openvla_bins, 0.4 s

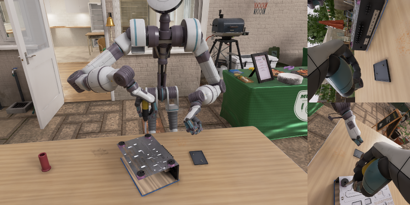R -46 67 1113, -7 90 43, 100 8 -2, 24, tips 20 34 152, 34 77 154, 8 80 154. L 260 185 1185, 38 86 -33, 80 -13 58, 0, tips 24 -50 133, 28 -65 135, 9 -54 84. Base. Camera 782, -1 -91 -42

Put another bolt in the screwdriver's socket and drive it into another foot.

128 128 128 128 128 128 20 128 128 128 128 128 128 128 128 128 129 121 134 111 116 110 0 128 128 128 128 128 128 128 128 128 128 128 128
